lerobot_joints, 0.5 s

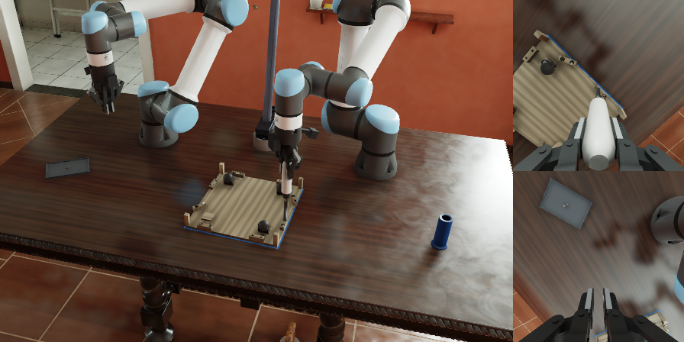R joints -35 -36 125 89 90 -95, 338 -450 276, 0 0 -100, -87 50 0, 11. L joints 16 -2 112 110 91 -33, 458 169 212, 0 1 -100, 75 66 1, 29. Camera 1724 401 1075, -80 -20 -56, -25 97 1
{"right_j1.pos": -34.8, "right_j2.pos": -35.6, "right_j3.pos": 124.5, "right_j4.pos": 88.9, "right_j5.pos": 89.8, "right_j6.pos": -94.7, "right_grip.pos": 13, "left_j1.pos": 16.0, "left_j2.pos": -2.2, "left_j3.pos": 112.5, "left_j4.pos": 110.5, "left_j5.pos": 90.5, "left_j6.pos": -32.6, "left_grip.pos": 35}

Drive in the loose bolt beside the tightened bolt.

{"right_j1.pos": -34.8, "right_j2.pos": -35.6, "right_j3.pos": 124.5, "right_j4.pos": 88.9, "right_j5.pos": 89.8, "right_j6.pos": -94.7, "right_grip.pos": 13, "left_j1.pos": 16.0, "left_j2.pos": -2.1, "left_j3.pos": 112.2, "left_j4.pos": 109.9, "left_j5.pos": 90.6, "left_j6.pos": -32.5, "left_grip.pos": 23}
